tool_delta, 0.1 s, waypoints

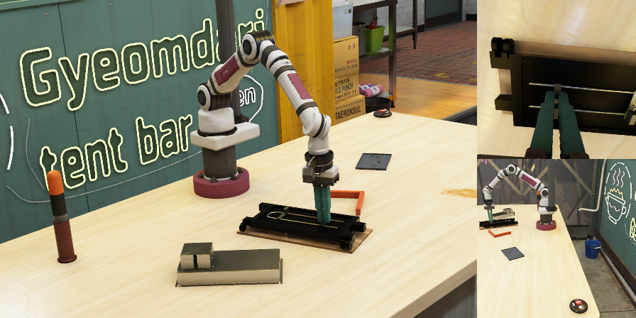R 164 697 1615, 5 100 6, -86 1 50, 6. Camera 748, -2 31 95, 100 7 0

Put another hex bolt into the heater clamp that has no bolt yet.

R500500500500501500507
